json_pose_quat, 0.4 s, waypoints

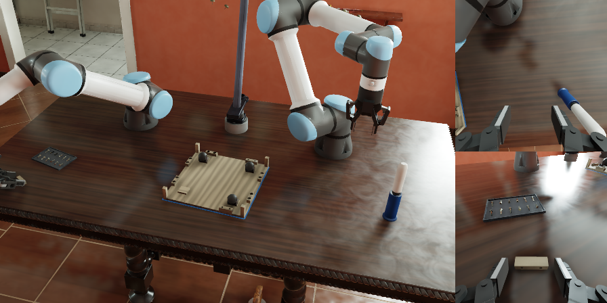R 591 -683 25, -73 41 -54, 48 88 0, 62. L 329 504 276, 0 0 -100, 9 100 0, 56. Camera 1724 401 1075, -80 -20 -56, -25 97 1
{"right": {"position": [0.591, -0.683, 0.025], "rotation": [0.462, -0.220, -0.851, -0.119], "gripper": 0.062}, "left": {"position": [0.329, 0.504, 0.276], "rotation": [0.002, -0.044, -0.999, 0.002], "gripper": 0.056}}

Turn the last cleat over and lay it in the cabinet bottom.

{"right": {"position": [0.588, -0.682, 0.037], "rotation": [0.405, -0.227, -0.879, -0.105]}}
